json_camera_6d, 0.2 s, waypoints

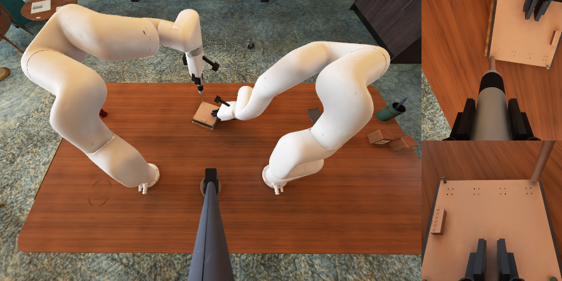R 30 -160 876, -70 -2 71, 40 -83 38, 10. L -62 -319 765, 6 39 92, -26 89 -37, 31. Camera 786, 0 -42 -91
{"right": {"position": [0.030, -0.160, 0.876], "rotation": [-0.584, -0.556, -0.592, 0.404, -0.831, 0.382], "gripper": 0.010}, "left": {"position": [-0.062, -0.319, 0.765], "rotation": [0.965, 0.214, -0.152, -0.256, 0.895, -0.366], "gripper": 0.031}}

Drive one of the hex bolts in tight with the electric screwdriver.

{"right": {"position": [0.030, -0.156, 0.879], "rotation": [-0.587, -0.559, -0.586, 0.404, -0.829, 0.386], "gripper": 0.010}, "left": {"position": [-0.048, -0.325, 0.769], "rotation": [0.964, 0.238, -0.117, -0.265, 0.873, -0.409], "gripper": 0.000}}
